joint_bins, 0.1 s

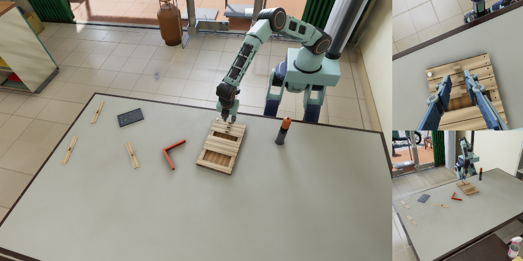R joints 55 53 28 75 -31 73 -14, 424 -370 86, -27 3 -96, 12 99 0, 30. Torso joints 309. Base. Camera 1197 -277 1025, -57 -21 -80, -25 97 -8

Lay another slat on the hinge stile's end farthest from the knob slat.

128 128 128 128 128 128 128 55 128 128 126 128
